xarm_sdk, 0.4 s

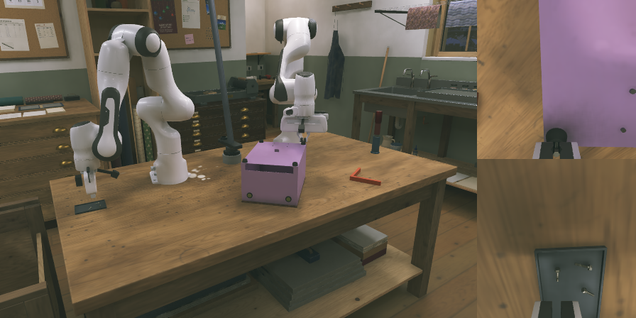R 148 -718 51, 0 0 -100, 99 -13 0, 8. L 403 141 190, 2 -1 -100, -73 -69 -1, 6. Camera 1519 -845 592, -82 48 -32, 51 86 -3
right.set_servo_cartesian([147.7, -718.2, 50.7, -179.8, 0.2, 82.5])
right.set_gripper_position(80)
left.set_servo_cartesian([403.2, 140.7, 189.7, -179.4, -1.2, -46.6])
left.set_gripper_position(64)

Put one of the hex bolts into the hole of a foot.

right.set_servo_cartesian([147.8, -718.3, 50.8, -179.8, 0.2, 82.5])
right.set_gripper_position(93)
left.set_servo_cartesian([403.2, 140.8, 189.6, -179.4, -1.2, -46.6])
left.set_gripper_position(180)
